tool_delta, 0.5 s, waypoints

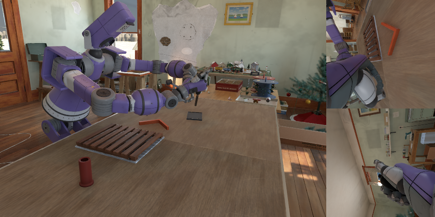R 195 133 1074, 37 -64 67, 90 8 -43, 0, tips 67 95 79, 21 34 77, 6 29 63, -11 27 58. L 160 336 1237, 45 65 -62, 88 -20 43, 0, tips 18 -40 106, 19 -52 108, 7 -45 62, -10 -43 56. Base. Camera 1237, 1 29 96, 100 -2 0

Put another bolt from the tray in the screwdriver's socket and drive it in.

R459515584496514508500t497501500i500500496m500502498r500501499 L500500500500500500500t503484489i503514490r500501501 B500500500
